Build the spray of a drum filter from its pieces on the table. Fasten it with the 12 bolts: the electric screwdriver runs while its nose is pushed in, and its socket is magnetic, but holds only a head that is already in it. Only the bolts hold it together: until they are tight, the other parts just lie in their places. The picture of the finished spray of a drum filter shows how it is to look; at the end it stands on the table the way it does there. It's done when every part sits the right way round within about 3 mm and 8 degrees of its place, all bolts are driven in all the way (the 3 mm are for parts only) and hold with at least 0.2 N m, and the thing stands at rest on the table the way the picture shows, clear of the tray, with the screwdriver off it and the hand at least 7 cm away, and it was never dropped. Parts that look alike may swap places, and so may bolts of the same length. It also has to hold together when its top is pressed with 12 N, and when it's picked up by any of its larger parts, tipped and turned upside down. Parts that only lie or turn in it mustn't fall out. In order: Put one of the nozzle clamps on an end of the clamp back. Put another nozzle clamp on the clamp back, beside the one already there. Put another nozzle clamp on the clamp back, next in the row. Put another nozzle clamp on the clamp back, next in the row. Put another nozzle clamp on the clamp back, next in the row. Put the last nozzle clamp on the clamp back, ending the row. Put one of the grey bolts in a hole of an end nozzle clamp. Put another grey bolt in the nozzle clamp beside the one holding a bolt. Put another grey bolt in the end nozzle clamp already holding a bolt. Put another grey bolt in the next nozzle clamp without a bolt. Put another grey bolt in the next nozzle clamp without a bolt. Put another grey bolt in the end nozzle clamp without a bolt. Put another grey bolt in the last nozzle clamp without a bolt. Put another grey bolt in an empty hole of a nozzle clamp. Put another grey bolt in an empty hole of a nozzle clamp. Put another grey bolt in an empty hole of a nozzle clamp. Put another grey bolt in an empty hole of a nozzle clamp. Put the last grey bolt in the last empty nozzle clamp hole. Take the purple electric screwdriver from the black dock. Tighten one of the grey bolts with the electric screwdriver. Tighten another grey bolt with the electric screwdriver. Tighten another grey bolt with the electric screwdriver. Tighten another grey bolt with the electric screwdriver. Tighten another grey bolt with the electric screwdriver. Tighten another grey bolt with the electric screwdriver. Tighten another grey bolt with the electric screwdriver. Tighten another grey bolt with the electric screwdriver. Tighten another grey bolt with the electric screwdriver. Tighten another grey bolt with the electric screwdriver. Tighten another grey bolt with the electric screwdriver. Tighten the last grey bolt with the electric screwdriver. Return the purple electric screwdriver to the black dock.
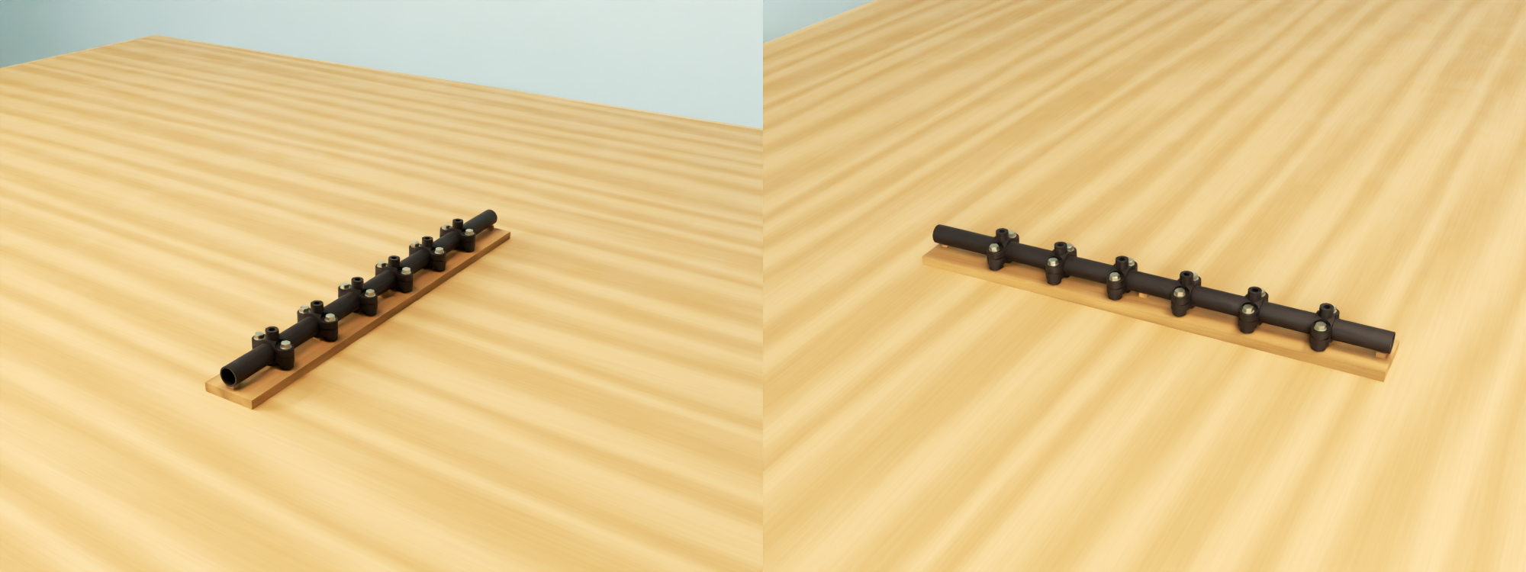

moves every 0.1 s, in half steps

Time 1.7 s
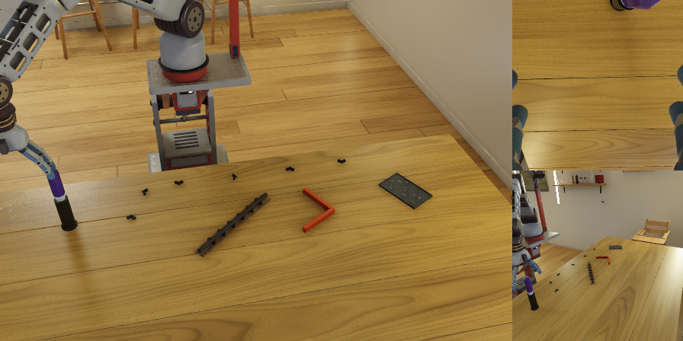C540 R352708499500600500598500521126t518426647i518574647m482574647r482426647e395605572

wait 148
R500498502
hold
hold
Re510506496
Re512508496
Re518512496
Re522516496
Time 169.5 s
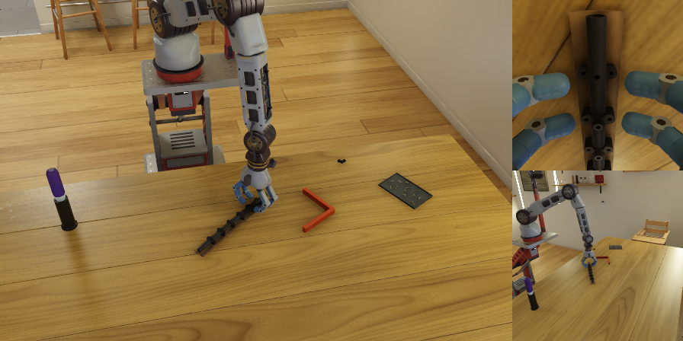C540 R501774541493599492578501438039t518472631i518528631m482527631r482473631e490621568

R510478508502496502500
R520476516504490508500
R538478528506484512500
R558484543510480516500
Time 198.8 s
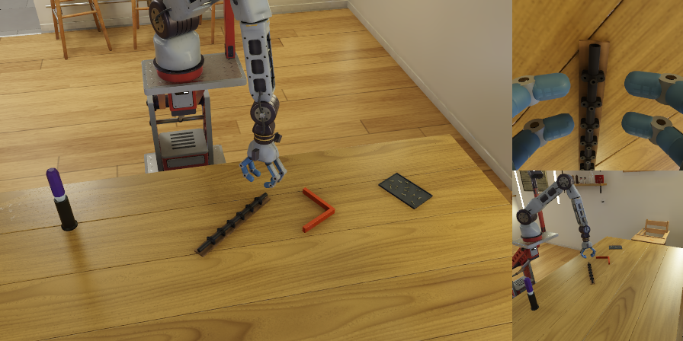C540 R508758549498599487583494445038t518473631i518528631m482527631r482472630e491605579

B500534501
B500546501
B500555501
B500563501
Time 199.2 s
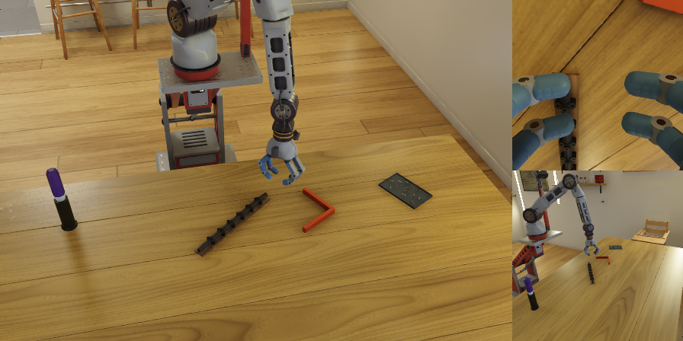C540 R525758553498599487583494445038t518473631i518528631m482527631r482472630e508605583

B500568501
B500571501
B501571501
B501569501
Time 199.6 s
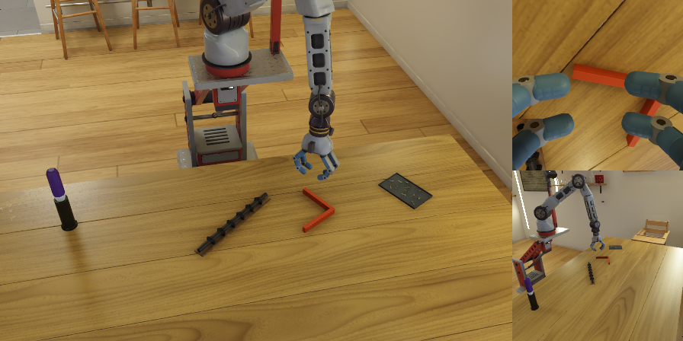C540 R553758559498599487583494445038t518473631i518528631m482527631r482472630e535605589

B500566501
B500560501
B500552501
B500542500
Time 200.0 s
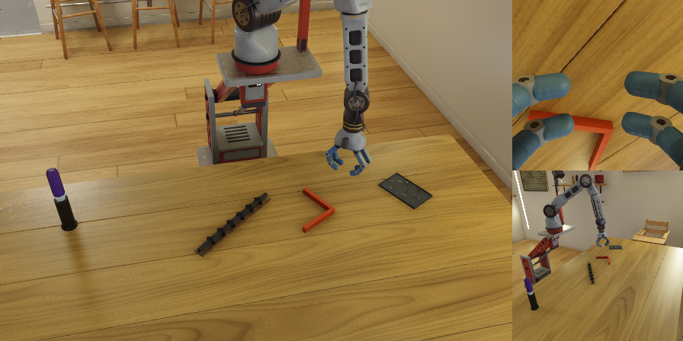C540 R577758564498599487583494445038t518473631i518528631m482527631r482472630e560605595

B500531500
B501519500
hold
hold
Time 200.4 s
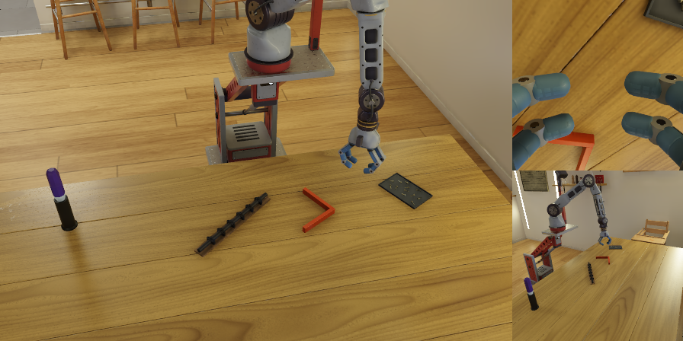C540 R586758566498599487583494445038t518473631i518528631m482527631r482472630e569605596

hold
hold
hold
hold
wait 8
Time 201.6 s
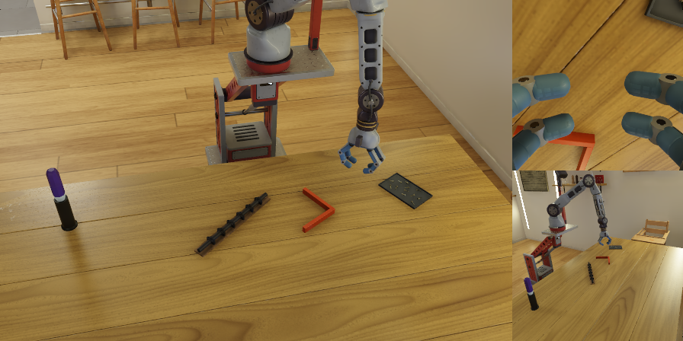C540 R586758566498599487583494445038t518473631i518528631m482527631r482472630e568605596

R506500500500498502500t500505500i500497500m500497500r500503500
R516498500500492506500t500509500i500493500m500493500r500507500
R530494499500490512500t500511500i500490500m500490500r500510500
R542490497502490516500t500509500i500489500m500489500r500511500
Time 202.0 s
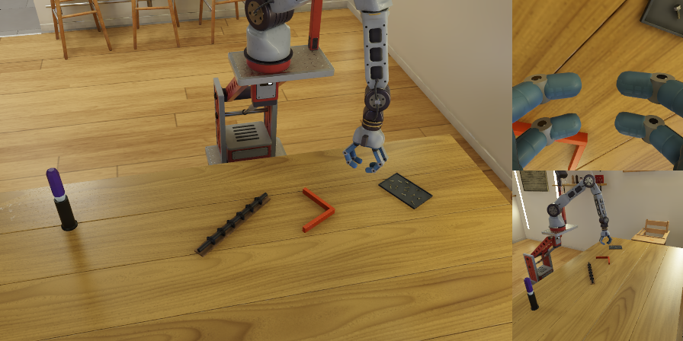C540 R589757566494599487586499449021t518483631i518520631m482520631r482480630e571606598

R556488499510496516500t500499499i500495498m500495498r500505498
R570486505520504512500t500505496i500487493m500487493r500513493
R578484511530514503500t500512492i500480487m500480487r500520487
R576484511540520491500t500514492i500480487m500480487r500520488
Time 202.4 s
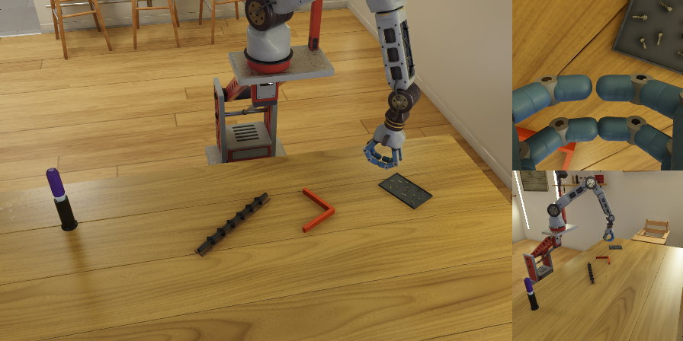C540 R603754568488599502584512446000t518491625i518504623m482506624r482494623e577609600

R570482507546524479500t500510496i500487494m500487494r500513495
R568482505551526469500t500495505i500510508m500508507r500492507
R566480503551526459500t500494505
R564480501551526453500
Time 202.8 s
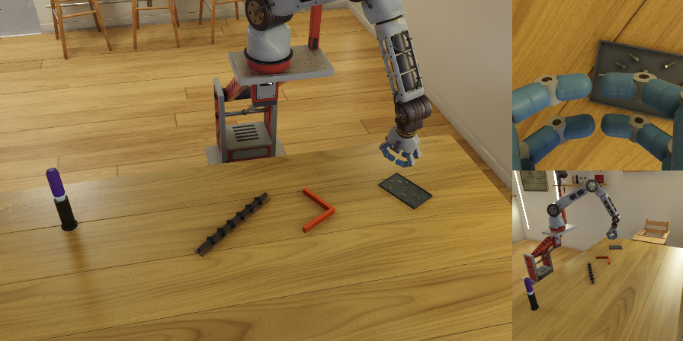C540 R618750570512593535577514438008t518487630i518511630m482511630r482488629e574615593

R560480497549526447500
R556482497545524443500
R550484495537524445500
R542486493531524449500
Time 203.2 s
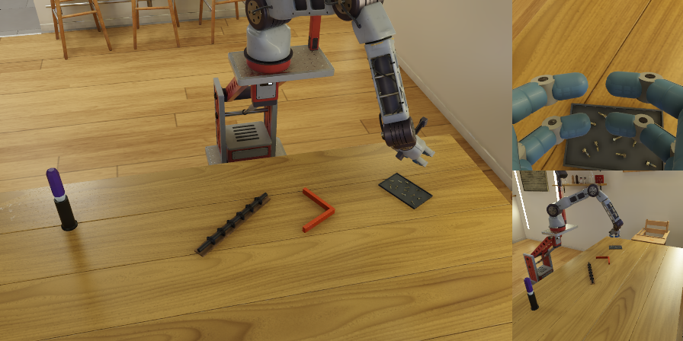C540 R631745570549568554570505429012t518486630i518514631m482514631r482486630e569624583

R532488489523520458500
R520494490515516470500
R510496496508510482500
hold
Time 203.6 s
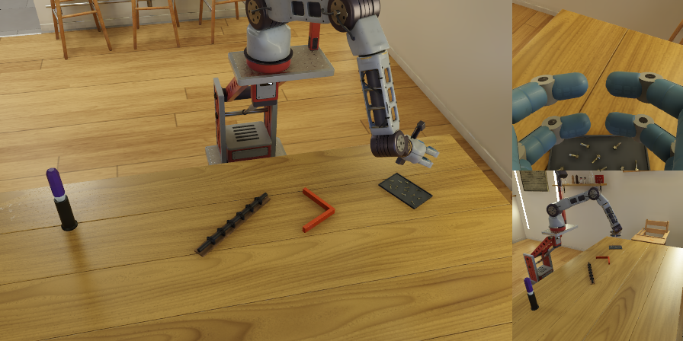C540 R635743569566553554564500423012t518486630i518514631m482514631r482486630e566630579

hold
hold
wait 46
R498502500498496498500
R498502502494490500500
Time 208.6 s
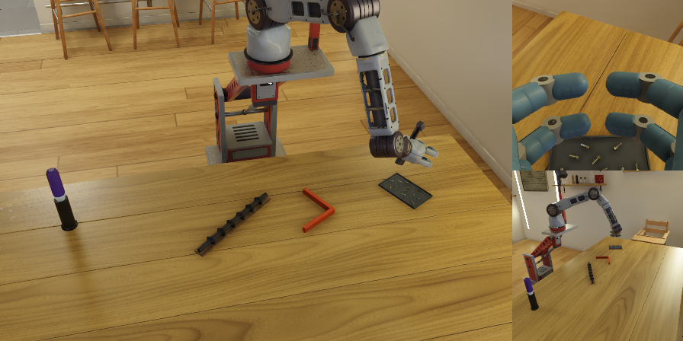C540 R635743569566552554564499423012t518486630i518514631m482514631r482486630e566631579

R496506504486480500500
R494508506478468502500
R490512506472456501500
R488514506466446503500
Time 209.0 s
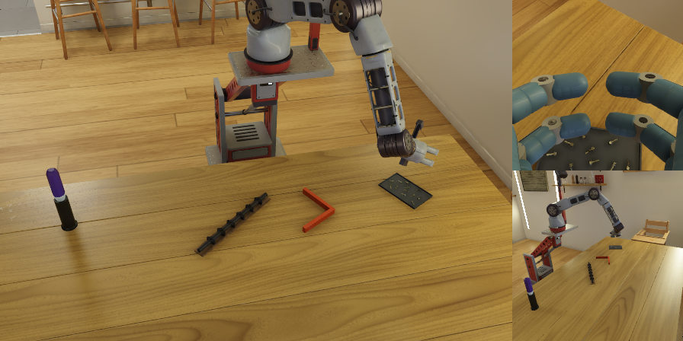C540 R633745570554560559578490438012t518486630i518514631m482514631r482486630e568631580

R486518506464438503500
R484520504464436505500
R482520502466436507500
R484520502468436507500
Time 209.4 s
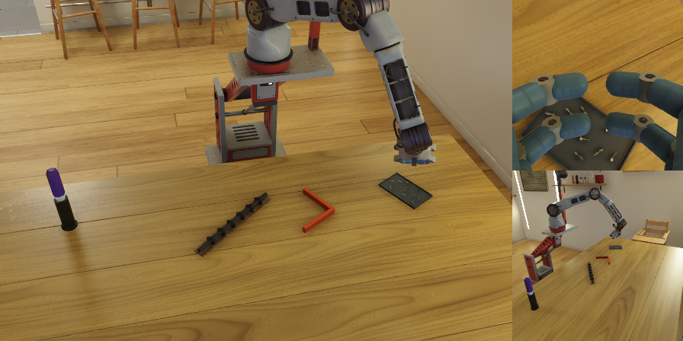C540 R629749571526576559597483480012t518486630i518514631m482514631r482486630e574631584

R484520500470434507500
R484520500472432509500
R484518498472432511500
R484518498474432514500
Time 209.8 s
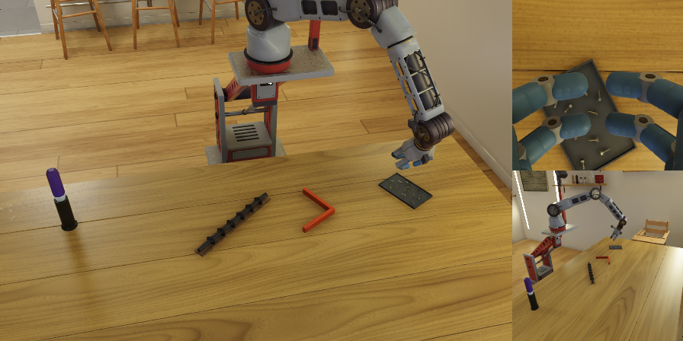C540 R625753571496588547595489529012t518486630i518514631m482514631r482486630e582632590

R484516496476432516500
R486516494478432516500
R486516492482432518500
R486516492484432520500
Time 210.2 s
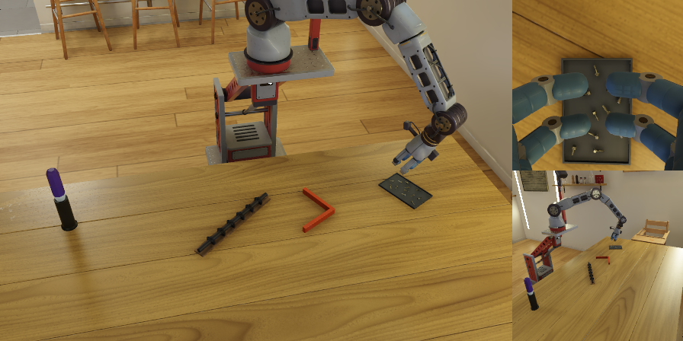C540 R620757569469592525572505570012t518486630i518514631m482514631r482486630e589633597

R486516492484432522500
R486514494486432522500
R488512492488432524500
R488512492490432526500
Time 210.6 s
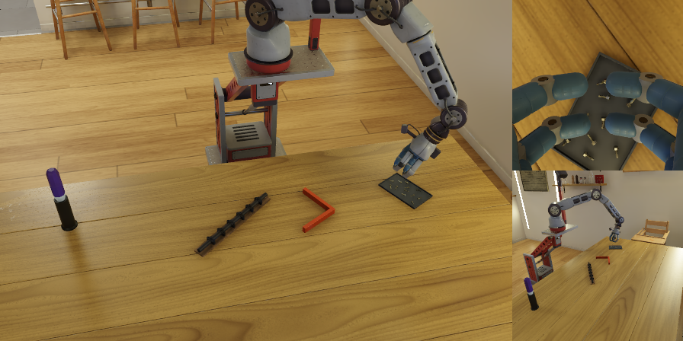C540 R617760566450587497530521593012t518486630i518514631m482514631r482486630e596636605

R488512492491432528500
R490512492493432530500
R490510492495434532500
R494510492495434532500
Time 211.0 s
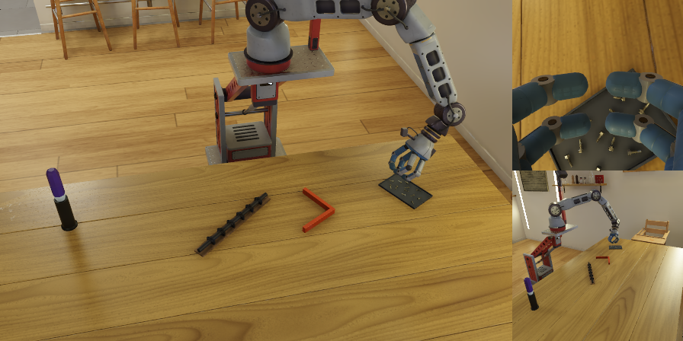C540 R615761563442575467480526595012t518486630i518514631m482514631r482486630e602639612

R494510492497434534500
R496512492497434534500
R496514492499438534500
R500514494501440534500
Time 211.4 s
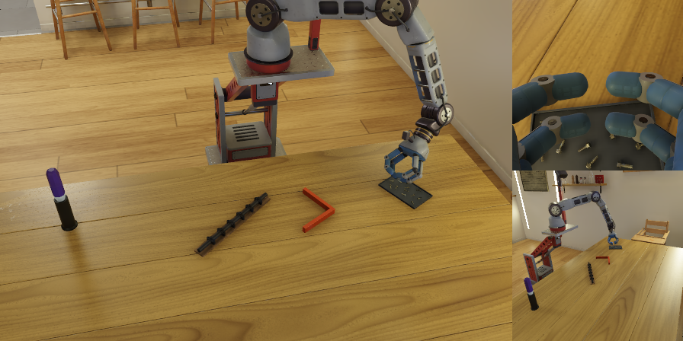C540 R614763560447561441436517575012t518486630i518514631m482514631r482486630e606642618

R502514496501446532500
R500514498502456526500
R500516498500470518500
R500512500500482510500
